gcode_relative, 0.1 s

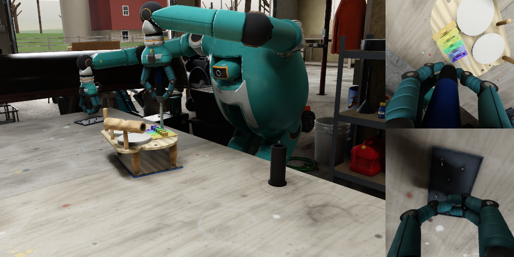R 519 -514 37, 0 0 -100, -41 91 -1, 0, tips 0 -5 128, 12 4 129, -12 4 130. L 533 111 205, -5 2 -100, 69 -72 -5, 17, tips 0 18 145, 12 -18 146, -12 -16 147. Base. Camera 1105 1008 383, -59 -76 -26, -79 62 -3

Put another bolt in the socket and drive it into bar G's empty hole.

T2 G91 G1 X0.0 Y0.0 Z0.0 A0.0 B0.0 C0.0 S2.0
